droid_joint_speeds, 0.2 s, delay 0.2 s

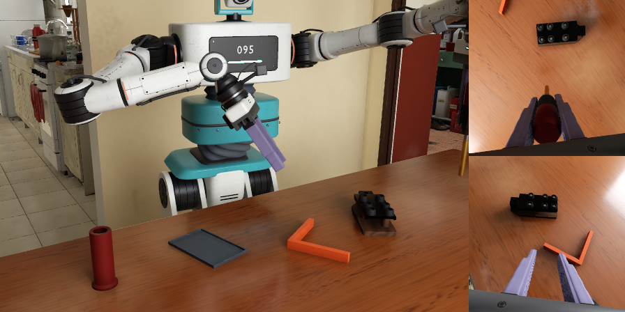R joints 70 45 -69 128 -110 71 21, 423 -39 158, 30 49 -82, 85 -52 0, 40. L joints 103 22 -85 33 -92 106 78, 623 309 263, -1 0 -100, -92 39 1, 32. Torso joints 310. Base. Camera 1331 -533 480, -88 37 -29, 39 92 0

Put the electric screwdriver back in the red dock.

[-0.02, 0.11, 0.03, 0.08, -0.01, 0.00, 0.06, 0.68, 0.00, -0.24, -0.02, -0.29, -0.02, -0.02, -0.12, 0.83, 0.000, 0.000, 0.000, -0.55]
